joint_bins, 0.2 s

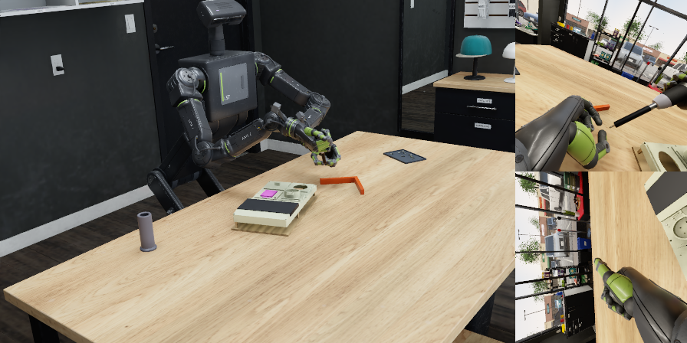R joints 39 19 -19 89 11 -45 150, 715 -198 232, 82 54 22, 53 -54 -65, 0, tips 65 95 80, 22 37 74, 5 32 69, -11 31 68, -28 42 73. L joints 58 13 -82 87 -4 -58 144, 600 -97 69, 46 -71 -53, -85 -52 -4, 1, tips 18 -35 106, 18 -60 108, 6 -42 72, -10 -41 65, -21 -39 59. Torso joints 338. Base. Camera 1712 -1724 731, -62 71 -32, 76 64 -6

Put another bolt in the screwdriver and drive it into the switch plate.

125 137 129 138 126 125 124 0 128 128 128 128 128 128 128 128 128 128 128 128 128 128 128 128 128 125 138 127 118 130 2 128 128 128 128 128 128 129 127 129 128 129 129 128 128 128 128 128 128 128
